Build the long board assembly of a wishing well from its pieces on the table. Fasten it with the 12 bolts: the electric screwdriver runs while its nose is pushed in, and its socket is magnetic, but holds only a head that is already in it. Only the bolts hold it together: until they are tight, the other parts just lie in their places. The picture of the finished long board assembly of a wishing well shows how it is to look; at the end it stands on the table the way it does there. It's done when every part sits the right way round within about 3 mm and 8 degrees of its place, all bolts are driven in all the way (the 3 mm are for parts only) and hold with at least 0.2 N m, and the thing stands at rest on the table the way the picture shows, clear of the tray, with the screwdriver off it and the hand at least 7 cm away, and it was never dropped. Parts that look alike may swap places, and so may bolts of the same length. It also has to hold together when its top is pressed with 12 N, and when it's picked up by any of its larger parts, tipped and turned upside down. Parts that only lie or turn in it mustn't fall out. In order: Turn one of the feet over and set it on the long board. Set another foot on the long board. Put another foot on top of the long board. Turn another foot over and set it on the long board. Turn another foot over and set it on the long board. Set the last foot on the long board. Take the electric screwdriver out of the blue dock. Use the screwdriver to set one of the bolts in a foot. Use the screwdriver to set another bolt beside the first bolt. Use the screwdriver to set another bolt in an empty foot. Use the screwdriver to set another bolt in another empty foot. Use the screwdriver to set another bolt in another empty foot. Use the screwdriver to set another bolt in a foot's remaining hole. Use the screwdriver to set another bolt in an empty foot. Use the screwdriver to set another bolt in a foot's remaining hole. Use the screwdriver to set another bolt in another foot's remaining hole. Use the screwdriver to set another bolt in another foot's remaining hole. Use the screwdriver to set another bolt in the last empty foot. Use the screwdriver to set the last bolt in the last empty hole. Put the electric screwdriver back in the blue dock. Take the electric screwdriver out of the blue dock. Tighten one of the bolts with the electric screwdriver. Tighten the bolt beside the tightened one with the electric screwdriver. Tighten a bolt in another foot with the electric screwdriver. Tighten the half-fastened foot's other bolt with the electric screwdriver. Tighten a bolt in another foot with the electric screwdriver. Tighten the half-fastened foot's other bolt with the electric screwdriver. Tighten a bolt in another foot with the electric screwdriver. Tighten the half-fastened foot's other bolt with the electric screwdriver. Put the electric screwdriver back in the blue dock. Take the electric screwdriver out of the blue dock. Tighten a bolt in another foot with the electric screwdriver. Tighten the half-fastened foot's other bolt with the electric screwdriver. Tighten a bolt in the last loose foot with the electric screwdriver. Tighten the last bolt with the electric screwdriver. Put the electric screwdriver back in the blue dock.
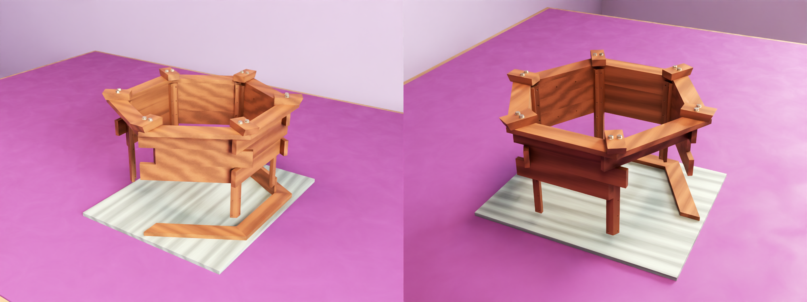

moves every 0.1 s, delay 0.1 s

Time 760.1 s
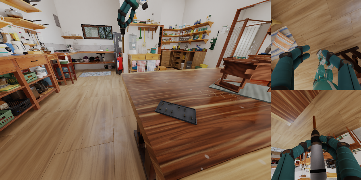C526 R481470398450585517461495408020t500480645i512517646m488518646e561435335 L351487189501600500520500598033t500526646i512476647m488476646e399448134 E456525

hold
hold
hold
hold
hold
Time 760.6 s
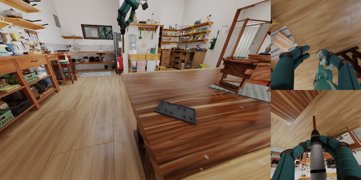C526 R481470398449585517461495408020t500480645i512517646m488518646e561435335 L351487189500600500520500598033t500526646i512476647m488476646e398448134 E456525

hold
hold
hold
hold
Rt500525488
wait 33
R500495499500500499500
R500487496499501497500
R499488492497503493500
R498501487494506485500
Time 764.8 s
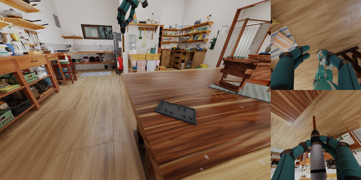C526 R481468397451586517460495408020t500480645i512517646m488518646e560434334 L351487189500600500520500598033t500526646i512476647m488476646e398448134 E456525

R497515484491508480500
R498523485490511479500
R502529487489513479500
R507531489488515481500
R511533491488516482500
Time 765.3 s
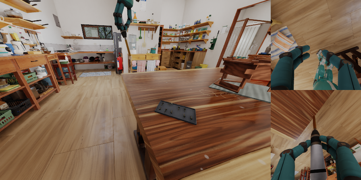C526 R481476390485599507444497417020t500480645i512517646m488518646e544432335 L351487189500600500520500598033t500526646i512476647m488476646e398448134 E456525

R515533492488518484500
R519533493488519487500
R525533493488521488500
R529533494488522490500
R533533495488522492500
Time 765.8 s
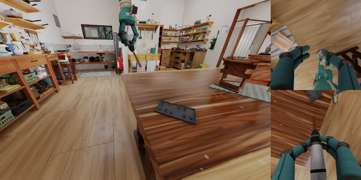C526 R492495385512598484418501442020t500480645i512517646m488518646e532441336 L351487189500600500520500598033t500526646i512476647m488476646e398448134 E456525

R537532494488523494500
R540530491490524496500
R542528489491524497500
R544526488491524498500
R544524488492523499500e544503499
